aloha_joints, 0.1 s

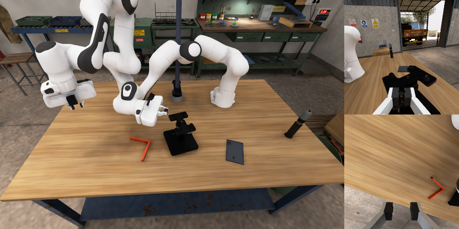R joints -26 -27 1 154 0 53 -50, 399 -521 279, 0 -1 -100, -42 91 -1, 28. L joints 93 66 -36 66 -30 125 -57, 385 -99 216, 24 97 2, 97 -24 -7, 8. Camera 991 -105 770, -72 5 -69, 6 100 1
[1.615, 1.150, -0.628, 1.145, -0.519, 2.173, -1.000, 0.10, -0.458, -0.465, 0.018, 2.687, 0.007, 0.917, -0.881, 0.35]

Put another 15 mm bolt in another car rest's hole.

[1.629, 1.089, -0.625, 1.267, -0.523, 2.112, -0.961, 0.07, -0.458, -0.466, 0.018, 2.689, 0.008, 0.916, -0.882, 0.35]
